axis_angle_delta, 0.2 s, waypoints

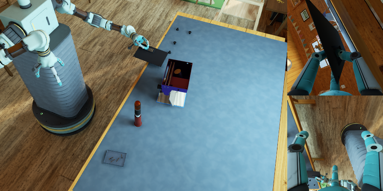R 398 -307 1073, 0 0 -100, -86 51 0, 142, tips 0 -82 147, 71 41 147, -71 41 147. L 667 360 818, 85 -53 -1, -1 1 -100, 0, tips 0 8 145, 6 -3 145, -4 -4 146. Base. Camera 1184 -941 2034, -23 57 -79, 92 39 1

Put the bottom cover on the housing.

right position: 0.0 0.0 0.0; rotation: -0.68 -0.73 -0.01 0.1
left position: -1.6 -2.1 3.6; rotation: 0.57 0.45 -0.68 8.1; gripper: 3.1; thumb: 0.0 -2.3 -1.6; index: -2.9 1.7 -2.6; middle: 2.8 1.8 -2.7
base: 0.0 0.0 0.0
